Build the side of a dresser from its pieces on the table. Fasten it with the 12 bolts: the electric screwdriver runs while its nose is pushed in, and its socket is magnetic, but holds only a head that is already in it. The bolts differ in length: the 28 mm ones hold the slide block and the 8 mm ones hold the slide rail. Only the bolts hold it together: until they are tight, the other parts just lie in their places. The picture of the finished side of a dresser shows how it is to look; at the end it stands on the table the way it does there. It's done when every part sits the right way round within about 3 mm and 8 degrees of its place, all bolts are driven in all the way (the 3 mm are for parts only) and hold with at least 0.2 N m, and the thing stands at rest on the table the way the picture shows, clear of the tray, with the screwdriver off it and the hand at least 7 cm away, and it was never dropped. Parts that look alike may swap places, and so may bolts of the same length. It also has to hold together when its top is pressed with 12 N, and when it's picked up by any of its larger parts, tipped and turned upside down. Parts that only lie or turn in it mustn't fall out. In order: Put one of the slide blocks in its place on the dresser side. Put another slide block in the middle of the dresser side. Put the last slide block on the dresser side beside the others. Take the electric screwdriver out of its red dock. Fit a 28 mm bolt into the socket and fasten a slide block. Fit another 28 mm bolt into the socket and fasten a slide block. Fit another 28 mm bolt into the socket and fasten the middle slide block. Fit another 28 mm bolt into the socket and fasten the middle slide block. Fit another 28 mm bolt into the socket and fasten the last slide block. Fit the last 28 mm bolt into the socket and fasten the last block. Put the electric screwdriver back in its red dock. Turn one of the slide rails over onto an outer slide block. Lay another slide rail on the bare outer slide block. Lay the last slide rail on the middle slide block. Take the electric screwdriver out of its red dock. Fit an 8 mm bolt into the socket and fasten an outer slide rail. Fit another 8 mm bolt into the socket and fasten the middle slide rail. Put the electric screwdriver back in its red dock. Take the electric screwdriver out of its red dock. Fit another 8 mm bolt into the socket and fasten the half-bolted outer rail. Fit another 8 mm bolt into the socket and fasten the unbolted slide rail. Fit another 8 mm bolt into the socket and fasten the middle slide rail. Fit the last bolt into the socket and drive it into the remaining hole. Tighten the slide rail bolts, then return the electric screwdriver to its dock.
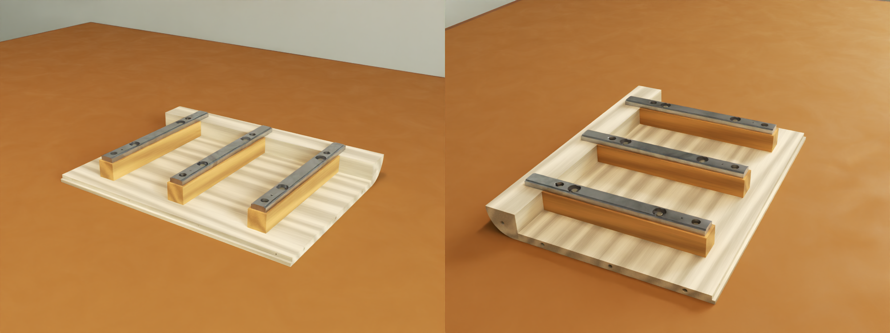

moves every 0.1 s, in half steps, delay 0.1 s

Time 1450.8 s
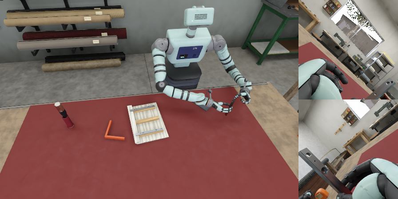C549 R641713424599502514514501401012t513530603i520554605m506554605e526704464 L660706433409495459459500591018t514482590i514439591m505464562e689724545

R418486476496498523500 L511490518513514466500
R411498473495498526500 L511488518512514468500
R408502470494496528500m500491496e439414485 L511488518510514467500
R406502466494496528500e445408491 L511490518509512467500
R403502467494496528500e451410497 L511492518509512467500
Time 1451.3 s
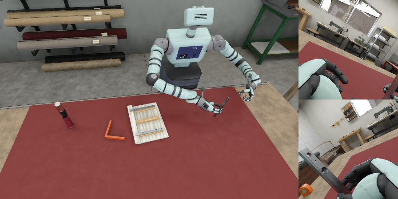C549 R620710417596523515515500401012t513530603i520554605m506554605e508681456 L663706438408528472471500596018t514482590i514439591m505464562e703708546

R403500467494498528500 L512492517509514467500
R405498468496498529500m499492497 L512490517509514467500
R406500471496498529500 L512490517506514468500
R407500473494498528500 L510492516506514468500
R407500473494498528500 L510492516507512466500
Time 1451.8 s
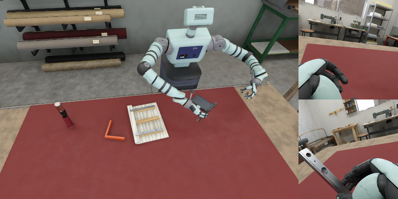C549 R594712408587548515517500401012t513530603i520554605m506554605e495661458 L667705443419557486483501599018t514482590i514439591m505464562e710694545

R406502471494498528500 L510490518505512465500
R405504468493498530500t503516493 L510492518502514466500
R405504468493498530500 L510492518502514466500
R408500470494498528500 L510492518502512466500
R409498472494498528500e478492514 L510492518501512468500
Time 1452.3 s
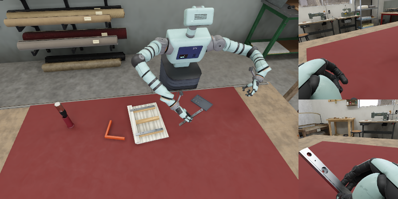C549 R568715400571570512519499402011t514530603i520554605m506554605e486651463 L671705447440580497496501600018t514482590i514439591m505464562e714682544

R410500475494498528500 L510492518500514467500
R410502477494500528500t501515494 L509494519500514465500
R410502477492500527500 L509494519498512466500
R410502477492498527500 L509494519498512466500
R408500476494498528500e492498507 L509494519498514466500
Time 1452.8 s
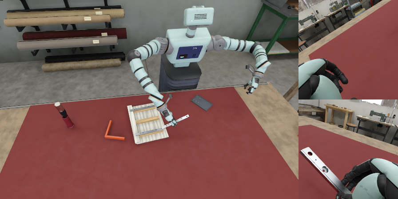C549 R543717392550586509520498402011t515530603i520554605m506554605e479648468 L675705452469595502508501600018t514482590i514439591m505464562e715672544

R407498473494500528500 L509494519497514468500
R407496473492500527500 L509494519495512472500
R407500473492500527500 L508498517495508476500
R409496472492500527500 L504496511498506486500
R409498472492500527500e502506495 L501496507499504493500e501506498
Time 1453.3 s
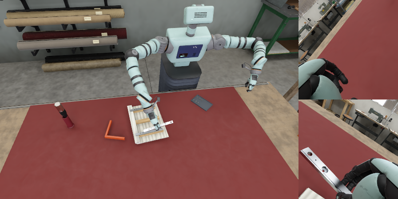C549 R516717384527596503522497402011t515530603i520554605m506554605e476649470 L678704456497600500519500598018t514482590i514439591m505464562e715665546

R414498477492500527500 L502496505
R421498480493500525500
R441494484494500519500
R462498492497500512500
R482498496497500507500
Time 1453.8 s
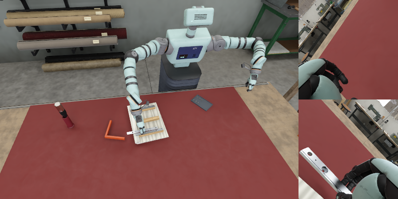C549 R493718378504600498523497403011t515530603i520554605m506554605e476651470 L679704457500600500521500598018t514482590i514439591m505464562e715665547

R496498500t500515494
hold
R501496503500500500500
Rm499491496
hold
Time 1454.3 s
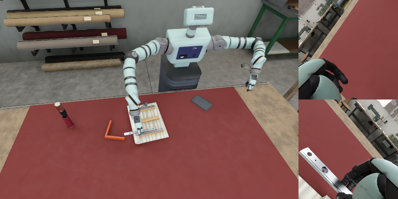C549 R491719377501600496523496403011t514530603i520554605m506554605e476651470 L679704457500600500521500598018t514482590i514439591m505464562e715665547

hold
B494502500
B482507500
B468512500
B457516500
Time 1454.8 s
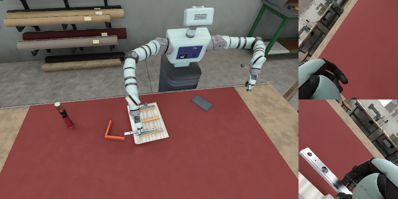C549 R491720379501600497523497403011t514530603i520554605m505554604e476651474 L679705459500600500521499598018t514482590i514439591m505464562e716665551

B450518500
B449518500
B454517501
B463514501
B475509500
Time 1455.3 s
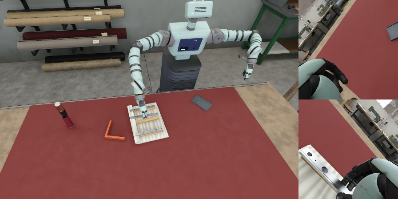C549 R497718408501600496523496403011t514530603i520554605m505554604e482651500 L685704488500600499521501598018t514482590i514439591m505464562e722665577

B489504500
hold
hold
hold
hold
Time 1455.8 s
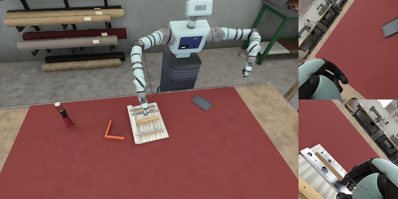C549 R499719413501600497523497403011t514530603i520554605m505554604e484652506 L687705493500600500521500598018t514482590i514439591m505464562e723665583

hold
hold
hold
R500498500i498492498
hold
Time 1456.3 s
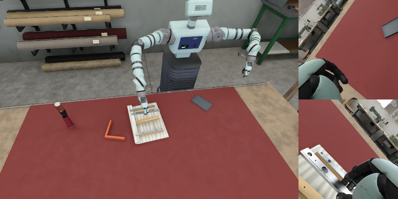C549 R499719413501600496523496403011t514530603i520554605m505554604e484651507 L687704494500600500521500598018t514482590i514439591m505464562e723665584

hold
hold
R500498504
R501512503
R502528501
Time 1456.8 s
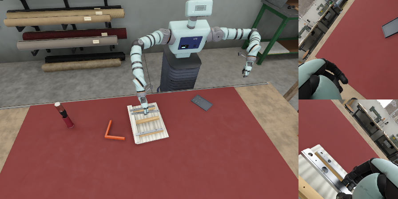C549 R499719413501600496523496403011t514530603i519554605m505554604e484651507 L686704494500600500521500598018t514482590i514439591m505464562e723665584

R504538500
R504542500
R504526502
hold
hold
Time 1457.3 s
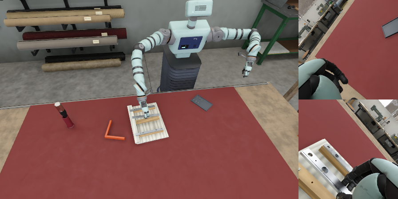C549 R500728413501600497523497403011t514530603i519554605m505554604e485657505 L686704493500600500521500598018t514482590i514439591m505464562e723665584

Rt500515494
hold
hold
hold
hold
hold
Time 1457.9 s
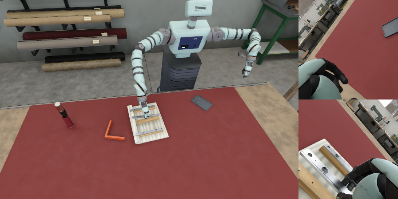C549 R500728413501600497523496403011t514530603i519554605m505554604e485657505 L686704494500600500521500598018t514482590i514439591m505464562e723665584

hold
hold
hold
hold
hold
Rt500515494
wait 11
Rt500515494
hold
hold
hold
